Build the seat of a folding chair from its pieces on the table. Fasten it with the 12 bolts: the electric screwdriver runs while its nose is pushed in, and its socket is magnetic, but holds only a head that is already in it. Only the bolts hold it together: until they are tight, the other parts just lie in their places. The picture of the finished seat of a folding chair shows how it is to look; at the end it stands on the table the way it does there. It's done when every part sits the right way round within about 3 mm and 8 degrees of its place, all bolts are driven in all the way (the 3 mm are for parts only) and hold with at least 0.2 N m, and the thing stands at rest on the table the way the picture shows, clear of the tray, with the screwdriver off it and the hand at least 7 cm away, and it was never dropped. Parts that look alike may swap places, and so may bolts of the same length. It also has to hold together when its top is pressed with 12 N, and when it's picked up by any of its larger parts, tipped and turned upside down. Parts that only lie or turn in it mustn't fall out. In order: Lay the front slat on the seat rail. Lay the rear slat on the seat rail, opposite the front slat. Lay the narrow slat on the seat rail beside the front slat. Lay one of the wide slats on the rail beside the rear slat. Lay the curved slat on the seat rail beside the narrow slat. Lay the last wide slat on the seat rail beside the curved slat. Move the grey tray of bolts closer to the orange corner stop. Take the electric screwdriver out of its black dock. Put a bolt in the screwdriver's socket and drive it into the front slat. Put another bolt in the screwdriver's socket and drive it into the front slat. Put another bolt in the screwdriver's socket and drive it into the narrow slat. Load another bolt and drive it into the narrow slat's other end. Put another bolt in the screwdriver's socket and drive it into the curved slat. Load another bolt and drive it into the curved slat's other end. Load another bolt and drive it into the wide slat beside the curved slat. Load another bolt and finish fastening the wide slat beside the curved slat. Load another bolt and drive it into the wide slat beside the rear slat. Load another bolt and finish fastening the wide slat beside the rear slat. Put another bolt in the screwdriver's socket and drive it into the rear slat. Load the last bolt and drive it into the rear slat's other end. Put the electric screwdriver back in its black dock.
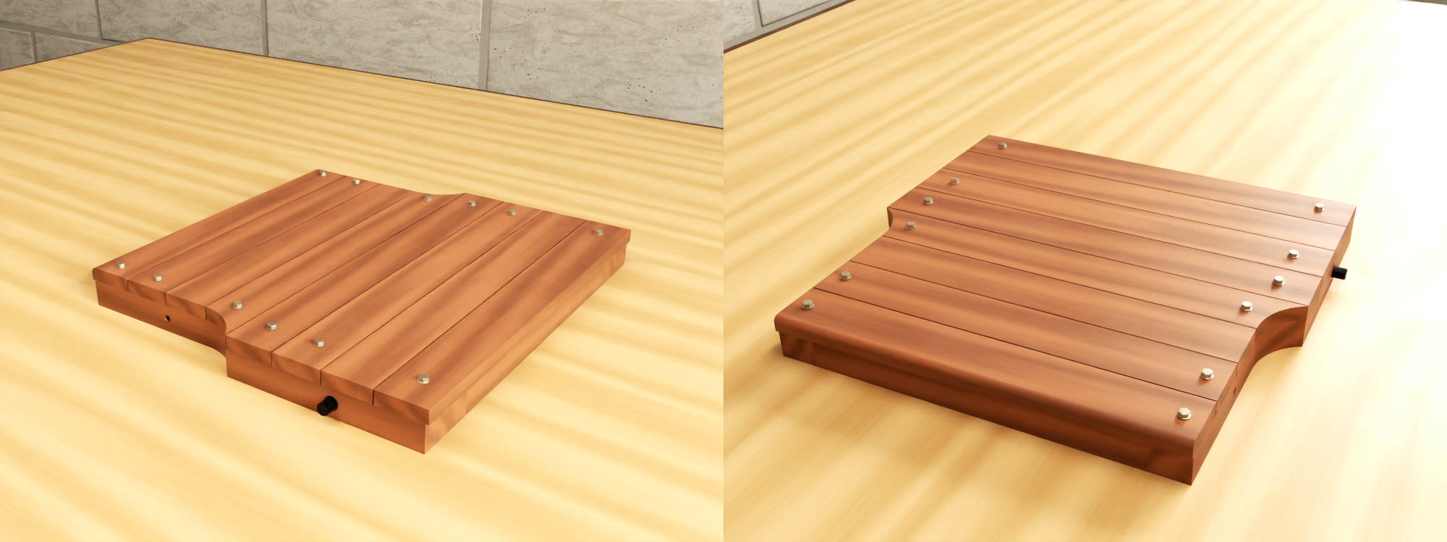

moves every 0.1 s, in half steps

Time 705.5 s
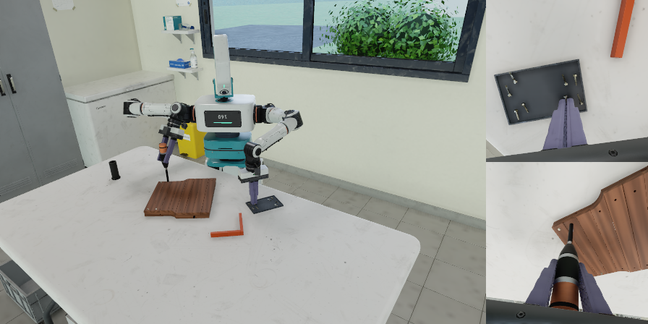C526 R389685627467584456579500439036e344635688 L500722586499600501406500465002e549643641

L500494500
L500480500
L498454500
L500436498
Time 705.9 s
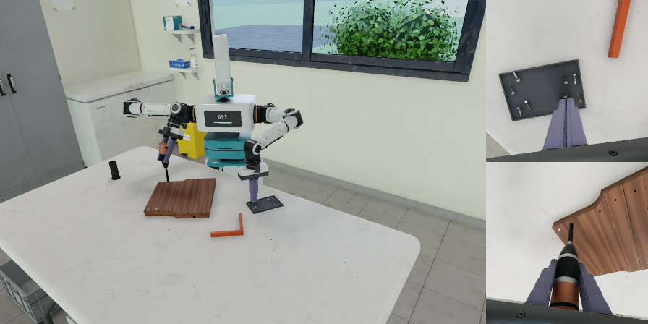C526 R390685627467584456579500439036e344635688 L499717586499600501406499465002e549641641

L500438498
L500452500
L500476500
L500494500
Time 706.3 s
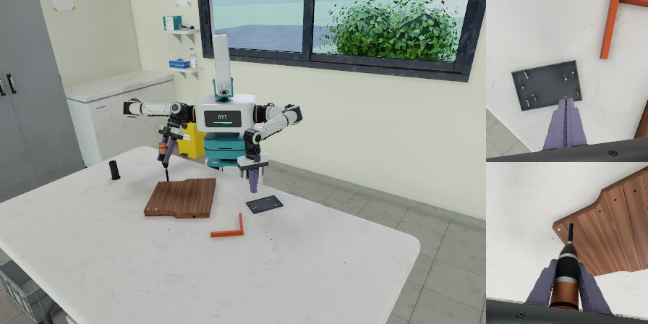C526 R389685627467584456579500439036e344635688 L500707585499600501406499465002e549637642

hold
hold
hold
hold
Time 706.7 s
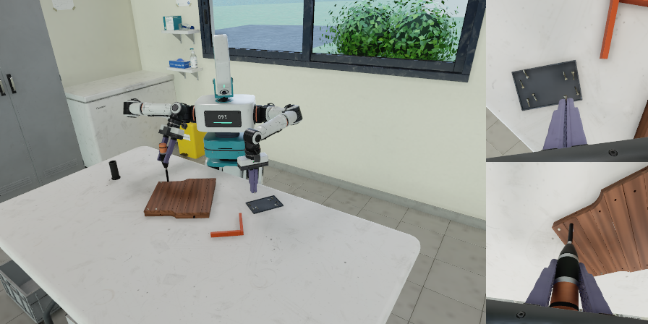C526 R389685627467584456579500439036e344635688 L500707585499600501406500465002e549637642

hold
hold
hold
hold
